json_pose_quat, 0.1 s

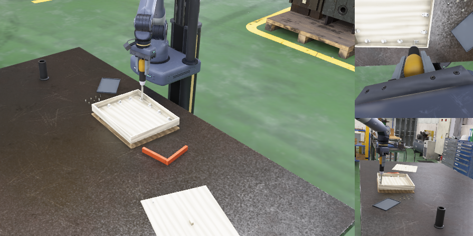R 384 286 186, 0 -1 -100, 24 -97 1, 36. Base. Camera 1514 1648 1062, -60 -59 -54, -73 68 5
{"arm": {"position": [0.384, 0.286, 0.186], "rotation": [0.003, 0.993, 0.120, 0.000], "gripper": 0.036}, "base": [0.000, 0.000, 0.000]}

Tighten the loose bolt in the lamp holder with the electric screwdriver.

{"arm": {"position": [0.384, 0.286, 0.181], "gripper": 0.000}}
